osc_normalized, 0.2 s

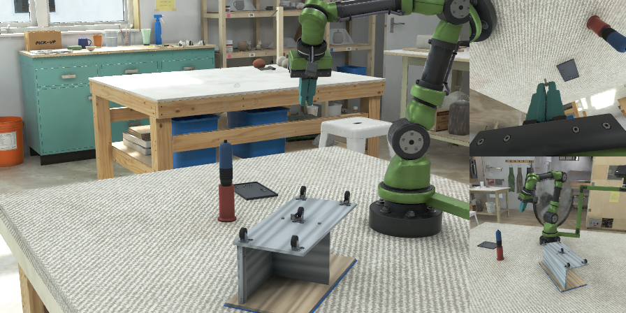R 171 -172 302, -16 -37 -91, 92 -38 0, 6. Camera 1086 1149 540, -46 -85 -23, -88 48 -2

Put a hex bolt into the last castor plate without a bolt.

[0.075, 0.270, 0.083, -0.149, 0.069, 0.129, 0.99]
